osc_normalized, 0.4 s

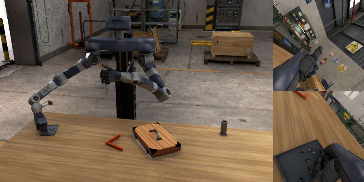R 562 -425 -2, 4 3 -100, 73 69 4, 0, tips 17 37 106, 19 51 107, 7 43 73, -10 40 65, -21 39 59. L 469 -31 433, -17 -97 18, -98 15 -13, 0, tips 64 -96 79, 22 -43 79, 5 -40 77, -11 -39 76, -29 -48 77. Base. Camera 2122 531 946, -92 -18 -35, -19 98 -1

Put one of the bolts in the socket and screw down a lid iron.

[0.000, -0.001, 0.061, 0.000, 0.000, 0.000, 1.00, 0.003, 0.007, 0.000, 0.001, -0.007, -0.002, 0.000, 0.001, -0.017, 0.000, -0.001, -0.016, 0.005, 0.006, -0.016, 0.000, 0.000, 0.000, 0.000, 0.000, 0.000, 1.00, 0.000, 0.000, 0.000, 0.000, 0.000, 0.000, 0.000, 0.000, 0.000, 0.000, 0.000, 0.000, 0.000, 0.000, 0.000, 0.000, 0.000, 0.000]
